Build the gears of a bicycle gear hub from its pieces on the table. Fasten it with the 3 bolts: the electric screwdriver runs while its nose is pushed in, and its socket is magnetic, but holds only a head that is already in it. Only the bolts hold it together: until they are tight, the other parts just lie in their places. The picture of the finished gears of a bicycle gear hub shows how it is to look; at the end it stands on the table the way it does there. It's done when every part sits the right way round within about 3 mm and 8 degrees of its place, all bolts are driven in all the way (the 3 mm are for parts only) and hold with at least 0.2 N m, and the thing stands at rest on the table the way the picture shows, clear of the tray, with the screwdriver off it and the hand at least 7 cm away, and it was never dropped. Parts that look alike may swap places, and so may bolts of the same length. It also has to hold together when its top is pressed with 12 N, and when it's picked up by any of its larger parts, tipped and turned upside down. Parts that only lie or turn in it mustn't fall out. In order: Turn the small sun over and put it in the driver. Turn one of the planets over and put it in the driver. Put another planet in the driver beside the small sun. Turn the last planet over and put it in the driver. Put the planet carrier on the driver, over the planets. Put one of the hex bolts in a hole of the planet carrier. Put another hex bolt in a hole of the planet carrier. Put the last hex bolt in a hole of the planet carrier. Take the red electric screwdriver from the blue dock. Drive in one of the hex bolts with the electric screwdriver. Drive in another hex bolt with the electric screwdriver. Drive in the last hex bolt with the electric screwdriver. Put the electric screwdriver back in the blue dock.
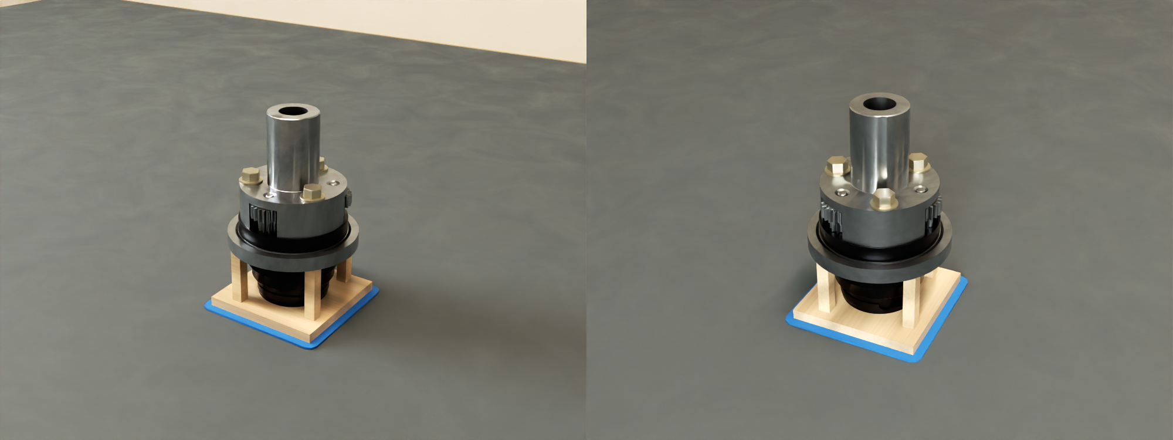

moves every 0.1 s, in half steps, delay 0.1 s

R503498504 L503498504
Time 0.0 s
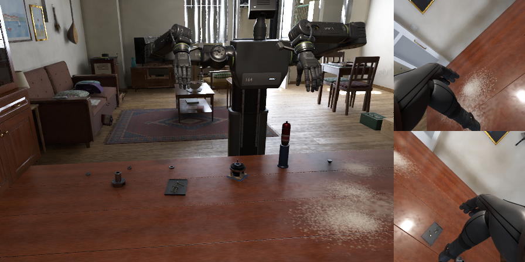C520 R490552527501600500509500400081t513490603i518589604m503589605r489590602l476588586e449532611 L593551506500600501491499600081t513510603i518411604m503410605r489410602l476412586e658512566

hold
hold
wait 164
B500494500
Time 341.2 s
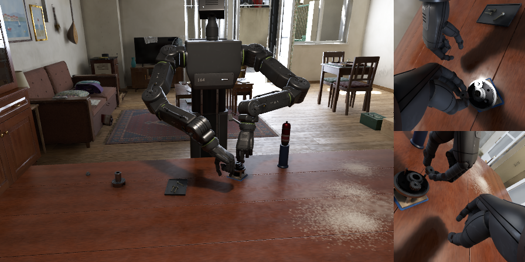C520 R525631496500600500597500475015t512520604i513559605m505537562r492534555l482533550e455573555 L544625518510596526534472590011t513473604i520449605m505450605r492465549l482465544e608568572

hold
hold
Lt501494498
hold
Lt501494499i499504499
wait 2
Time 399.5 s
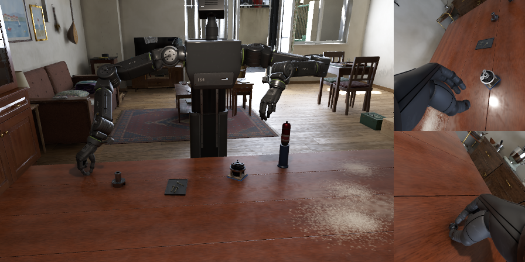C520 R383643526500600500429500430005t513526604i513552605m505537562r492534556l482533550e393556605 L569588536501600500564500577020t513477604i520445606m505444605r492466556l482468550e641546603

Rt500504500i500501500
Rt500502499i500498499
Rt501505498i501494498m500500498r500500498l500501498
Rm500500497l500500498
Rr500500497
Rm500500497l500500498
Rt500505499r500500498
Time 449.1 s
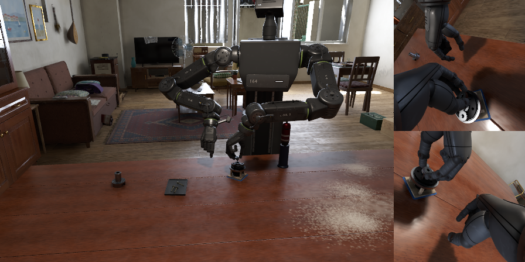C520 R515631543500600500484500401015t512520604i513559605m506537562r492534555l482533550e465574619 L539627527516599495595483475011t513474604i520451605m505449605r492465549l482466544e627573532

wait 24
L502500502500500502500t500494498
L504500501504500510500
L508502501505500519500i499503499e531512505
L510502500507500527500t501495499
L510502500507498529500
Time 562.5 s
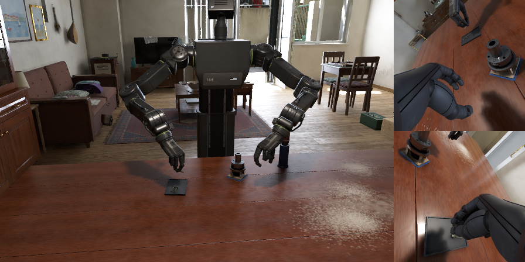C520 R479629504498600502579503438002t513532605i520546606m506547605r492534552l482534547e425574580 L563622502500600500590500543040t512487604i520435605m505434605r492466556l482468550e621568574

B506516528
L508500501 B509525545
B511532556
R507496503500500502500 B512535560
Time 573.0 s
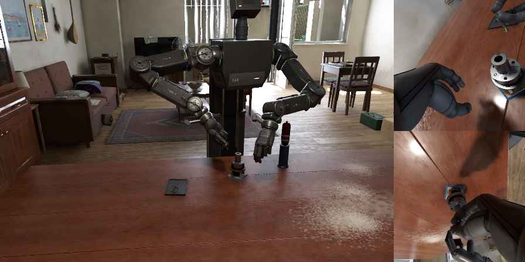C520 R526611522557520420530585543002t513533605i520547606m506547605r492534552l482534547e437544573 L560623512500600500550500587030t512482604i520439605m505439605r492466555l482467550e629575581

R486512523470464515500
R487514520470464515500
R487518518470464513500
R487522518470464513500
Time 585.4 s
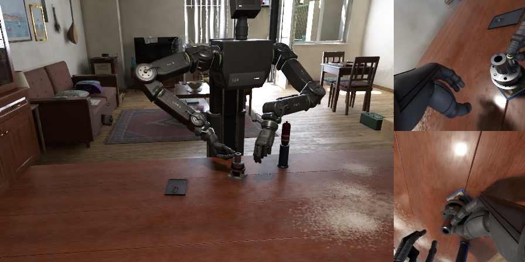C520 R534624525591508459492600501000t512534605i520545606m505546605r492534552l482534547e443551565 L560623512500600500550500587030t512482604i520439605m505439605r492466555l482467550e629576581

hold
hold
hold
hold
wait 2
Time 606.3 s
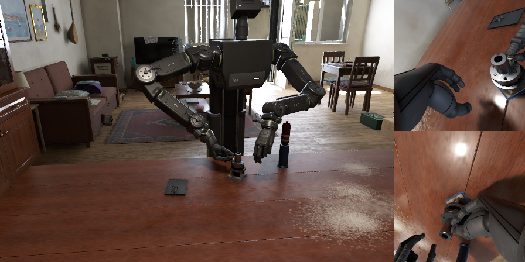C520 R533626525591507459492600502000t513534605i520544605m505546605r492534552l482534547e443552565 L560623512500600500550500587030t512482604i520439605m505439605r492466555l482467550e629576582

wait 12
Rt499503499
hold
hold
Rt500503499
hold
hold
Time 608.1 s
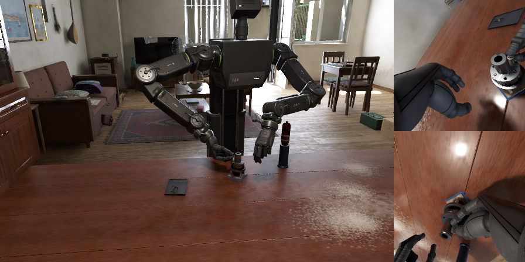C520 R533626525591507459492600502000t512534605i520544605m505546605r492534552l482534547e443552565 L560623512500600500550500587030t512482604i520439605m505439605r492466555l482467550e629576582

hold
hold
Rt500501500i500499500m500499500
Rt500499500i500501500m500501500
Rt500499500
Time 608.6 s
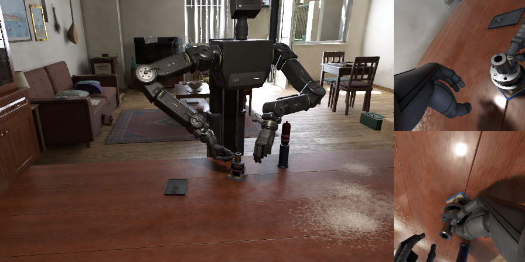C520 R533626525591507459492600501000t512534605i520544605m505546605r492534552l482534547e443552565 L560623512500600500550500587030t512482604i520439605m505439605r492466555l482467550e629576582

Rt500498500i500502500m500502500
Rt500498500i500503500m500503500
Rt500496500i500504500m500503500
Rt500497500r500500501l500500501
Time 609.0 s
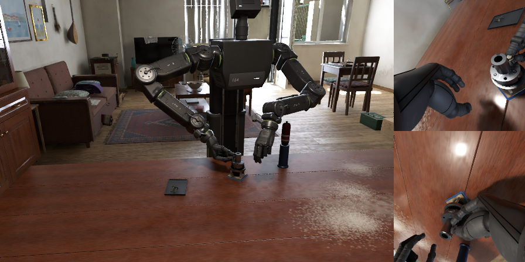C520 R533626525591507459492600501002t512532605i520546605m505548605r492534552l482534547e443552565 L560623512500600500550500587030t512482604i520439605m505439605r492466555l482467550e629576582

Rm501500500r500500502l500499502
Rm500499500r500500502
hold
Rr500500501
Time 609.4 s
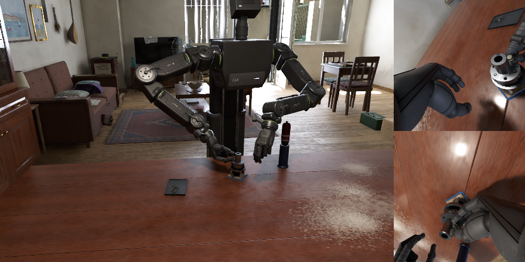C520 R533626525591507459492600502007t512530605i520549605m505549605r492534554l482533549e443552565 L560623512500600500550500587030t512482604i520439605m505439605r492466555l482467550e629576581

R501500504
R499500504
R495500505
R493500505
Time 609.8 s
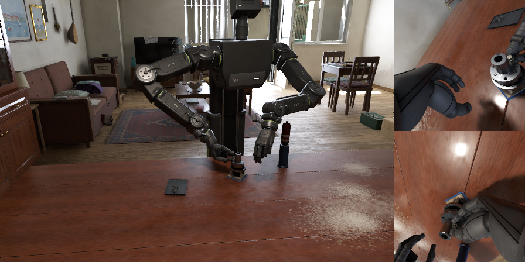C520 R533626525591508459492600501007t512530605i520549605m505549605r492534555l482533549e443552565 L560623512500600500550500587030t512482604i520439605m505439605r492466555l482467550e629576581

R489498506
R487498508l500500501
R484498511
R480496512
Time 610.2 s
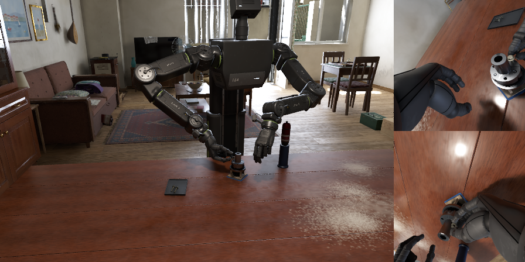C520 R531626526591508459492600501007t512530605i520549605m505549605r492534555l482533550e442551567 L560623512500600500550500587030t512482604i520439605m505439605r492466555l482467550e629576582

R476490514t500499500i500501500m500501500
R474486515t500495500i500504500m500505500
R474482517
R478482514
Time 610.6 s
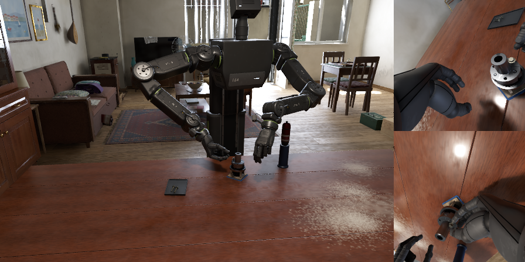C520 R527624528591508459492600502012t512527605i520551605m505552605r492534555l482533550e439548570 L560623512500600500550500587030t512482604i520439605m505439605r492466555l482467550e629576582

R484486511
R489490508
hold
hold
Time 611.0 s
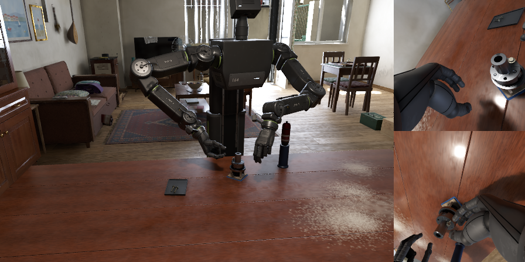C520 R525622529591508459492600502016t512525605i520553605m505554605r492534555l482533550e438546572 L560623512500600500550500587030t512482604i520439605m505439605r492466555l482467550e629576582

hold
hold
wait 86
Re497508507
Le500498498
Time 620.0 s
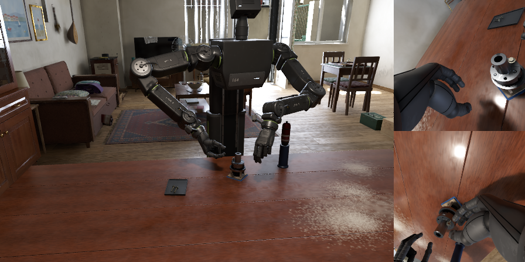C520 R524622529591507459492600501016t512525605i520553605m505554605r492534555l482533550e438546572 L560623512500600500550500587030t512482604i520439605m505439605r492466555l482467550e629576582

Re496510513
hold
Re496512513
hold
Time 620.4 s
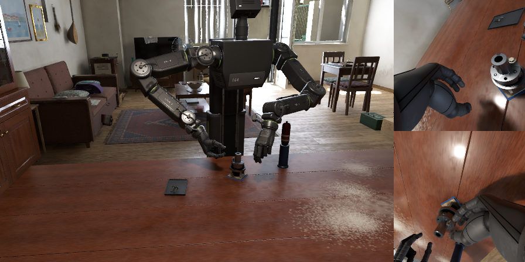C520 R525622529591507459492600502016t512525605i520553605m505554605r492534555l482533550e437547574 L560623512500600500550500587030t512482604i520439605m505439605r492466555l482467550e629575581

Re496512513
R497498505
R491498508
R483498509501504496500
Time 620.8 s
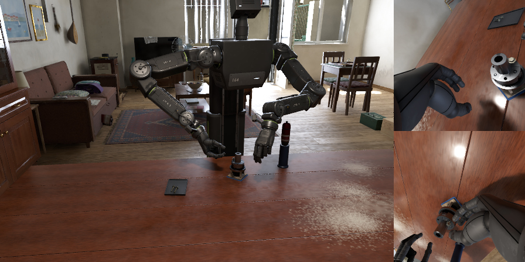C520 R524622529591508459492600502016t512525605i520553605m505554605r492534555l482533550e437548575 L560623512500600500550500587030t512482604i520439605m505439605r492466555l482467550e629575581

R477498510503508491500
R477500510505508491500
R483500509
hold
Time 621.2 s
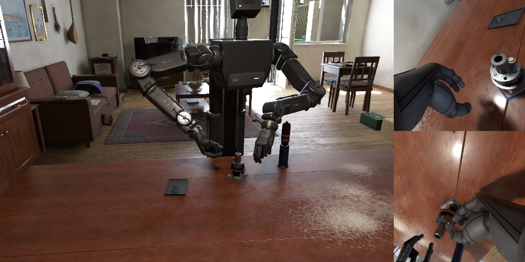C520 R521622530590505456496600504016t512525605i520553605m505554605r492534555l482533550e435548578 L560623512500600500550500587030t512482604i520439605m505439605r492466555l482467550e629575581

Re499496496
hold
Re502492489
hold
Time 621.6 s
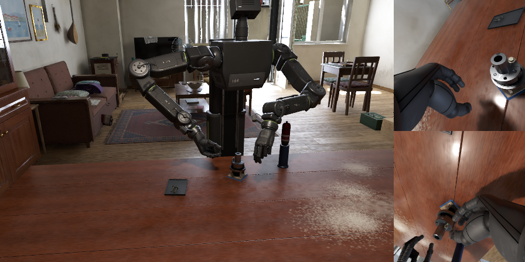C520 R520622530589505456497600504016t512525605i520553605m505554605r492534555l482533550e435547578 L560623512500600500550500587030t512482604i520439605m505439605r492466555l482467550e630576581

Re504492489
hold
R498498502500502498500t500498500i500502500m500502500e505494491
R494500501501506494500 Le496494501
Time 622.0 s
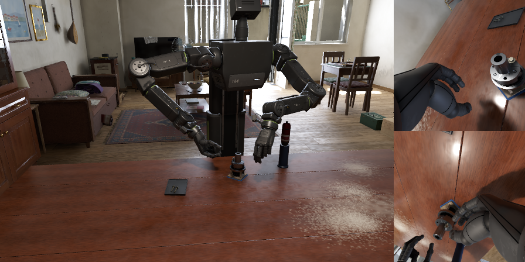C520 R520622530589504455497600504016t512525605i520553605m505554605r492534555l482533550e435546577 L560623512500600500550500587030t512482604i520439605m505439605r492466555l482467550e630576581

R488502500504512489500e499500506
R484502501508516485500
R484504499510520478500
R485502496513524471500
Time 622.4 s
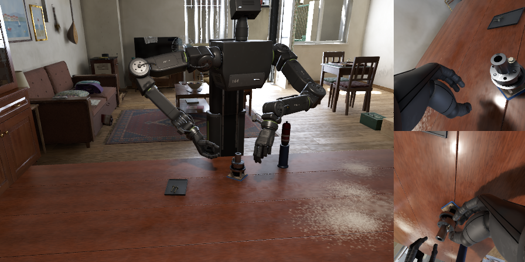C520 R518623530586501450503600506020t512523605i520555605m505556605r492534555l482533550e435546577 L560623512500600500550500587030t512482604i520439605m505439605r492466555l482467550e629576581

R487504496515528467500
R487504494516530465500
R487506494516530465500
R486504492514530465500
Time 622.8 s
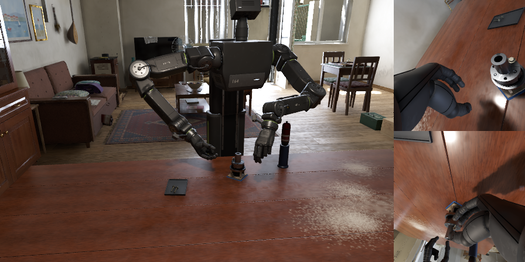C520 R515623528575489435525596513020t512523605i520555605m505556605r492534555l482533550e435549579 L560623512500600500550500587030t512482604i520439605m505439605r492466555l482467550e630576581

R486506492514532465500
R486506492514532465500e504528513
R486506492515532467500
R486504492515532467500
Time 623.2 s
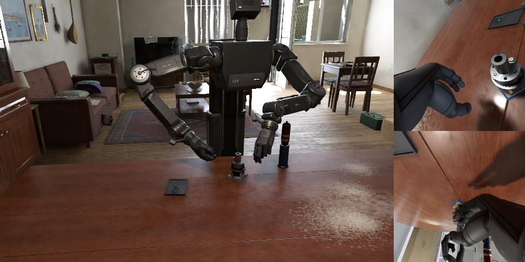C520 R512624526562483423543589514020t512523605i520555605m505556605r492534555l482533550e435553581 L560623512500600500550500587030t512482604i520439605m505439605r492466555l482467550e630576581

R486506492517532467500
R487504494516532465500
R487506494516532465500
R486504492515532467500
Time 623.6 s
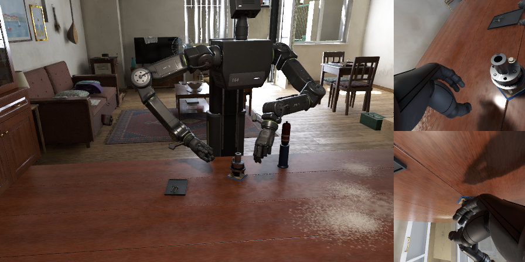C520 R509625524543480412561578512020t512523605i520555605m505556605r492534555l482533550e436557583 L560623512500600500550500587030t512482604i520439605m505439605r492466555l482467550e629575581

R486504490515530467500
R488504490515530467500
R488502490514532465500
R488502490514532465500
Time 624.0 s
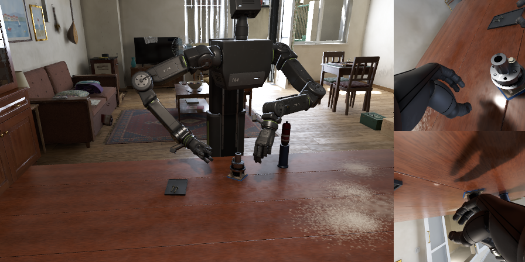C520 R506626522521482404578562505020t512523605i520555605m505556605r492534555l482533550e437562587 L560623512500600500550500587030t512482604i520439605m505439605r492466555l482467550e629575581

R488502490515532467500
R488502490515532467500
R486502490515532467500
R486502490514532465500
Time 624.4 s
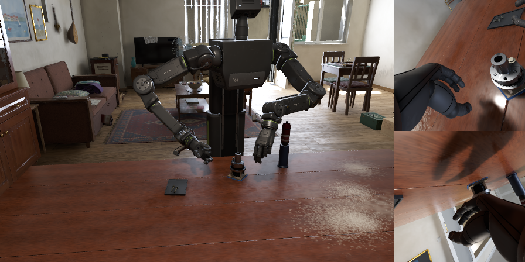C520 R504627520503487401588548496020t512523605i520555605m505556605r492534555l482533550e437565589 L560623512500600500550500587030t512482604i520439605m505439605r492466555l482467550e629575581

R486500490514530465500
R486500490516530465500
R486500490517532467500
R486500488515532467500
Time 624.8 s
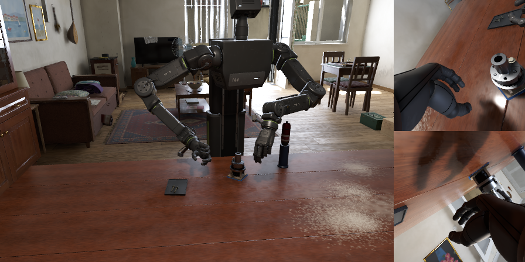C520 R500628518484497401594531484020t512523605i520555605m505556605r492534555l482533550e438569591 L560623512500600500550500587030t512482604i520439605m505439605r492466555l482467550e629575581

R488500488515532467500
R487500486514532465500
R485500486514530465500
R485500486515530467500
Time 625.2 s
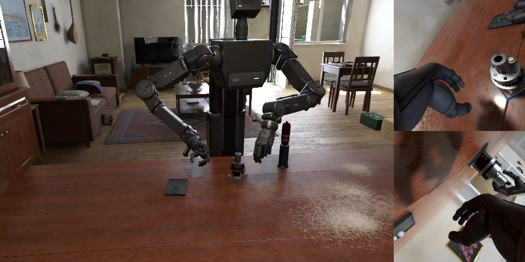C520 R498628515467510406594515469020t512523605i520555605m505556605r492534555l482533550e440572593 L560623512500600500550500587030t512482604i520439605m505439605r492466555l482467550e629575581

R484500487515532467500
R484502487515532467500
R484502487514532465500
R486500488514530465500
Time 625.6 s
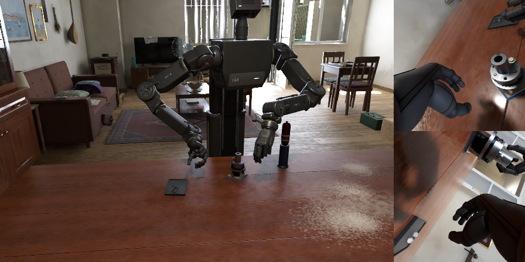C520 R494630513453527416587499451020t512523605i520555605m505556605r492534555l482533550e441576595 L560623512500600500550500587030t512482604i520439605m505439605r492466555l482467550e629575581

R485500486516530465500
R485500486517532467500
R483500485515532467500
R484500487515532467500
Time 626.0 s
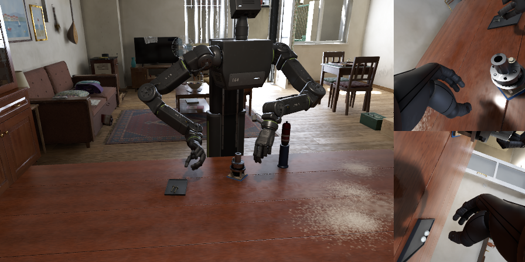C520 R492630511447542426578489438020t512523605i520555605m505556605r492534555l482533550e442577596 L560623512500600500550500587030t512482604i520439605m505439605r492466555l482467550e629575581

R484500489514532465500
R482498489514532465500
R484500489514530465500
R484500487515530467500
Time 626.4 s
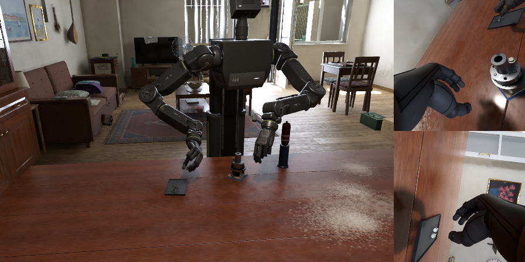C520 R489631509445558440563481424020t512523605i520555605m505556605r492534555l482533550e443579596 L560623512500600500550500587030t512482604i520439605m505439605r492466555l482467550e629575581

R484502487517530467500
R482502487517532467500e504504485
R481500485517532467500
R481498483515532467500
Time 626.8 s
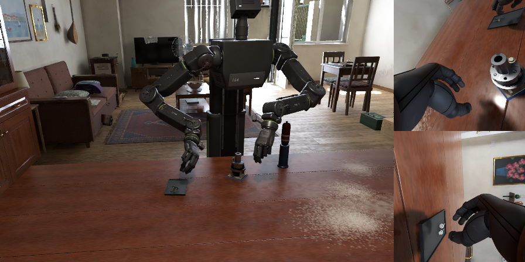C520 R486632507448573455545479413020t512523605i520555605m505556605r492534555l482533550e444580595 L560623512500600500550500587030t512482604i520439605m505439605r492466555l482467550e629575581

R481498483515532467500
R479500485514532465500
R479502485514530465500
R479502485514530465500
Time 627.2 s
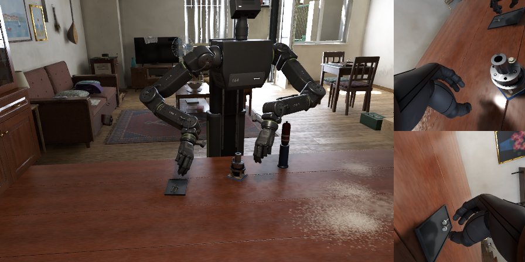C520 R483633504457585471524480405020t512523605i520555605m505556605r492534555l482533550e445581593 L560623512500600500550500587030t512482604i520439605m505439605r492466555l482467550e629576581

R479502485515530467500
R480502487515532467500
R479500485515532467500
R480502487517532467500
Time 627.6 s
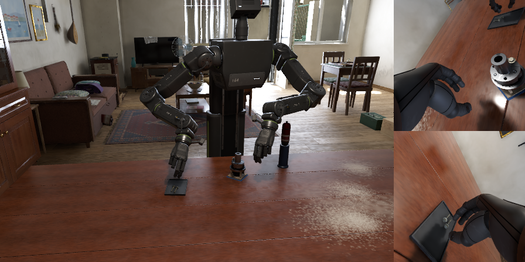C520 R480634502470594485504485401020t512523605i520555605m505556605r492534555l482533550e446581591 L560623512500600500550500587030t512482604i520439605m505439605r492466555l482467550e629576581

R479502485516532465500e505498483
R477502486514532465500
R477502486513528469500
R480500489511526472500
